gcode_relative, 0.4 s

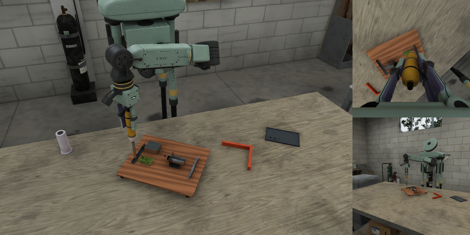R 635 -163 228, 1 2 -100, -85 -52 -2, 29. Base. Camera 1392 -207 779, -78 22 -58, 28 96 -1

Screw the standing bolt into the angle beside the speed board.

G91 G1 X-4.0 Y-7.1 Z-17.6 A0.0 B0.0 C0.0 S0.0
